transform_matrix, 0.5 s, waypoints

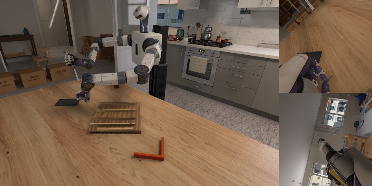R 682 -18 279, 37 77 52, 92 -40 -6, 0, tips 67 94 80, 21 42 82, 5 40 80, -11 39 78, -29 45 76. L 625 304 24, 1 0 -100, -32 95 0, 0, tips 17 -39 106, 19 -55 108, 7 -45 63, -11 -43 56, -22 -42 51. Base. Camera 707 1331 564, -38 -82 -43, -91 42 1
right matrix: -0.161 0.916 0.366 0.682 -0.501 -0.396 0.769 -0.018 0.850 -0.060 0.523 0.279; gripper: 0.000; thumb: 0.067 0.094 0.080; index: 0.021 0.042 0.082; middle: 0.005 0.040 0.080; ring: -0.011 0.039 0.078; little: -0.029 0.045 0.076
left matrix: -0.948 -0.319 0.007 0.625 -0.319 0.948 0.000 0.304 -0.007 -0.002 -1.000 0.024; gripper: 0.000; thumb: 0.017 -0.039 0.106; index: 0.019 -0.055 0.108; middle: 0.007 -0.045 0.063; ring: -0.011 -0.043 0.056; little: -0.022 -0.042 0.051
base: 0.000 0.000 0.000

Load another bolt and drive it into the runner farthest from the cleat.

right matrix: -0.160 0.916 0.367 0.682 -0.499 -0.396 0.771 -0.018 0.852 -0.060 0.521 0.280; thumb: 0.065 0.095 0.081; index: 0.021 0.041 0.078; middle: 0.005 0.040 0.074; ring: -0.012 0.039 0.072; little: -0.029 0.045 0.074
left matrix: -0.971 0.237 0.000 0.612 0.237 0.971 -0.003 0.270 -0.001 -0.003 -1.000 0.019; thumb: 0.018 -0.044 0.103; index: 0.020 -0.050 0.104; middle: 0.007 -0.044 0.063; ring: -0.010 -0.042 0.056; little: -0.021 -0.042 0.051
